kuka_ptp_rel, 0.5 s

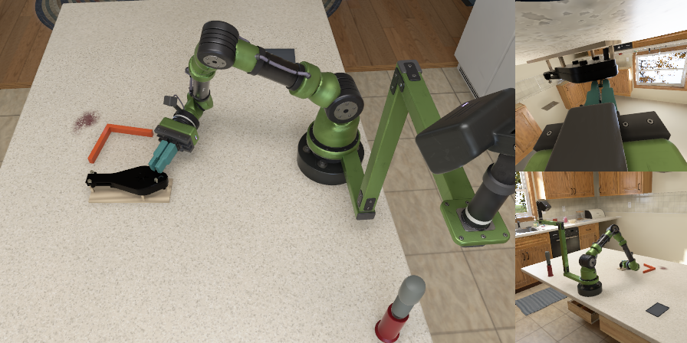R joints -5 55 -32 116 63 127 -25, 435 45 72, 49 86 -17, -87 50 1, 8. Camera 249 765 891, -5 -64 -77, -100 8 0

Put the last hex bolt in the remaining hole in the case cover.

PTP_REL {A1 1.04, A2 -0.19, A3 0.92, A4 -0.35, A5 -2.50, A6 0.27, A7 -1.14}
GRIP(0.4)
